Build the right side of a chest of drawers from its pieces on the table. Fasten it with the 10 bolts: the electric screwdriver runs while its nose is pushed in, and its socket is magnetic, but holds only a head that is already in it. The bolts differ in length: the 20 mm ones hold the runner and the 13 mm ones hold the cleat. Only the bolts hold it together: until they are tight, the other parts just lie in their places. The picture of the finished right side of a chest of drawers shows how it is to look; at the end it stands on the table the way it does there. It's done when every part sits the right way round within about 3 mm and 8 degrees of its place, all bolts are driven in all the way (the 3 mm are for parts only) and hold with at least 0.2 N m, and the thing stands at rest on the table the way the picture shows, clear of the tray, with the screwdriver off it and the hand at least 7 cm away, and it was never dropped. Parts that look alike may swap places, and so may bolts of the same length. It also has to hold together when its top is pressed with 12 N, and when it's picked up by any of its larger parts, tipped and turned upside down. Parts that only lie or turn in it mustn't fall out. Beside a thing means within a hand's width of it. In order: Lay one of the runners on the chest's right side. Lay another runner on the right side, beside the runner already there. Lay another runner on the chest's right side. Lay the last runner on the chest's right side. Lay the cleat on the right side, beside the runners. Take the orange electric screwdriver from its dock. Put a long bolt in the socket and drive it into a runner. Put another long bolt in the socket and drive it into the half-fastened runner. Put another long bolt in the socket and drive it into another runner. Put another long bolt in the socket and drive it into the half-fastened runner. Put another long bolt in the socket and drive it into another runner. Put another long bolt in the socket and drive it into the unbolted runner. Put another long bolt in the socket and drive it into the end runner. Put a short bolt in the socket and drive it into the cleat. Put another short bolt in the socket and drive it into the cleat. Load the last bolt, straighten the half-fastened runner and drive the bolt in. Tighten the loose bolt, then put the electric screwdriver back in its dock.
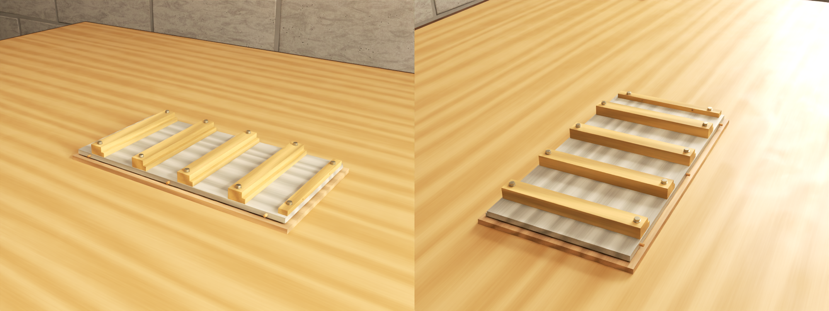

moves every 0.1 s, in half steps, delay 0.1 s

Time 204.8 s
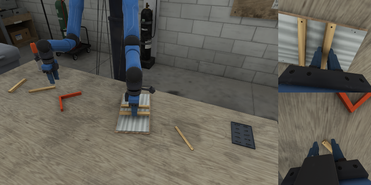C536 R362652492500600501484501401040e374611568 L490660425500600500495500400021e486594504

L500508500
L500506500
L500506500e500506500
hold
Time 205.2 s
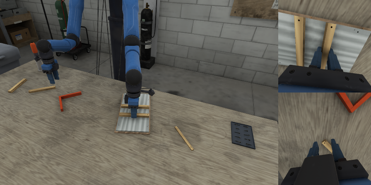C536 R362651492500600501484501401040e374611568 L490662424500600500494500400021e486593504

L500506500
hold
hold
hold
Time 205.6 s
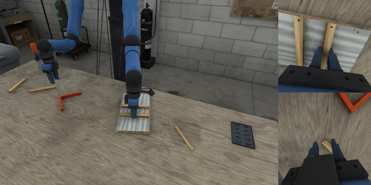C536 R362651492500600501484501401040e374612568 L490662424500600500495500400021e486594503

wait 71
L500504500
L500502500
hold
L500502500500500500519
hold
hold
hold
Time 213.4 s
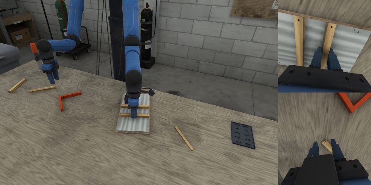C536 R362651492500600501484501401040e374612568 L490662424500600500495500400021e486594503

hold
hold
R500500500500500500524 L501498502
R491500502500506500500 L501496502
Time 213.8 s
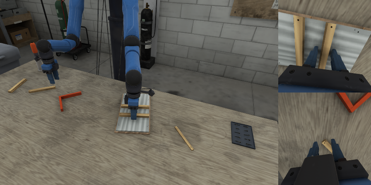C536 R362651492500600501484501401040e374612568 L490663424500600500495500400040e486594503

R478500504500514500500 L500492500
R457500506500528500500 L498480501
R435500508500542500500 L498468501
R415498511500552500500 L498462501
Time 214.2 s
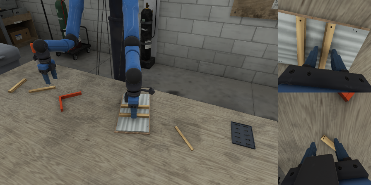C536 R355652493500600501468501405063e372612568 L490659425500600500495500400040e486594504

R400496512500562500500 L498462501
R394498514500566500500 L500468500
R396500516501566502500 L502478499
R397500517501564502500 L502488499
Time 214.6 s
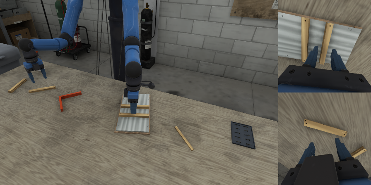C536 R332651496501600501428501431064e363610568 L490652424500600500495500400040e485595504

R397500517500564500500
R396498516498566501500
R397498515500564503500
R409498513501558502500
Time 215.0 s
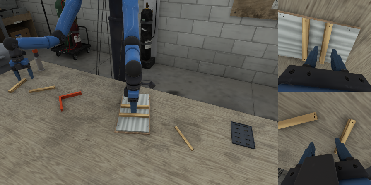C536 R309651499501600501403501475064e352605567 L490651424500600500495500400040e486594504

R422498510500552500500
R445500508498538501500
R464500506498524501500
R481500502501512502500
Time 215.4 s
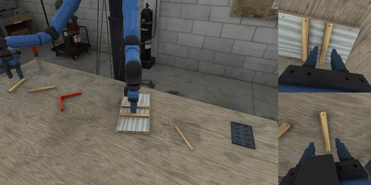C536 R294652501501600501400501510064e342598565 L490651424500600500495500400040e486594504

R494500499
hold
hold
hold
hold
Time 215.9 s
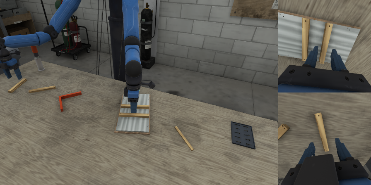C536 R292652501500600502401500513064e341596564 L490651424500600500495500400040e486594504

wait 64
R500502500500500500478
R502510499
R502522496
R504534492
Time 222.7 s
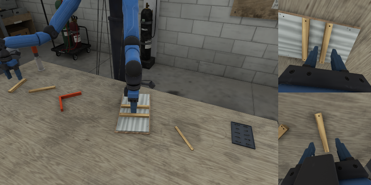C536 R292654501500600502401500513064e341596564 L490651424500600500495500400040e486594504

R503538490497498500500
R503538490
R501532494
R502524499
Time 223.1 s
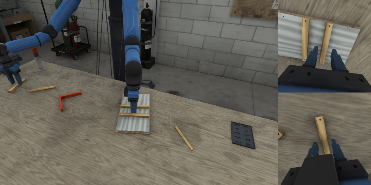C536 R293662499501600501401500512042e340595563 L490651424500600500495500400040e486594504

R500516500
R500510500
R500506500
hold
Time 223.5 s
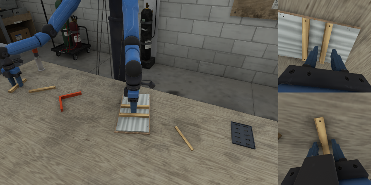C536 R293666499500600501401500512042e340594562 L490651424500600500495500400040e486594504

hold
R500498500500500500460
R501500502500500500460
R501500502500500500460
R500500500500500500461
